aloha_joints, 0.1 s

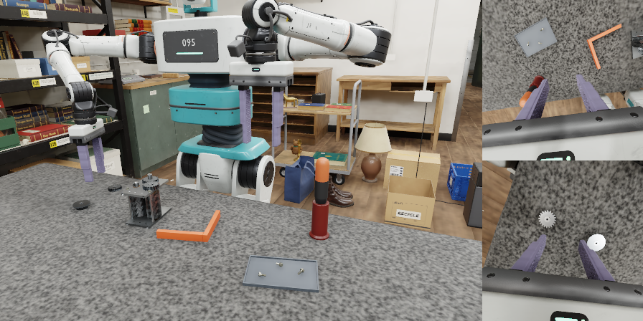R joints 100 53 -126 119 -99 63 -47, 372 -244 76, 0 0 -100, 92 39 0, 70. L joints 82 72 -68 115 93 -103 42, 391 350 253, 0 0 -100, -1 -100 0, 60. Torso joints 386. Base. Camera 1063 647 451, -84 -44 -32, -45 89 -3
[1.425, 1.263, -1.195, 2.002, 1.630, -1.805, 0.735, 0.47, 1.746, 0.933, -2.195, 2.084, -1.722, 1.099, -0.814, 0.55, 0.386, 0.000, 0.000, 0.000]

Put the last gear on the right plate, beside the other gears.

[1.424, 1.262, -1.197, 2.000, 1.628, -1.803, 0.733, 0.47, 1.677, 1.056, -2.160, 2.079, -1.776, 1.114, -0.983, 0.55, 0.387, 0.000, 0.000, 0.000]
